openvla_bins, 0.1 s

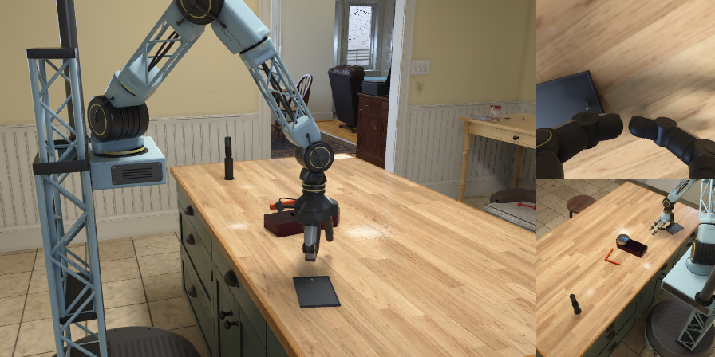R 119 209 1335, 1 97 23, 24 -22 95, 5, tips 0 -15 158, 30 124 157, 0 13 160, -30 124 157. Camera 1362, 0 -96 -26

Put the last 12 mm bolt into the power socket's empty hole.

127 135 119 130 115 125 8 128 128 128 128 128 128 128 128 128 128 128 128
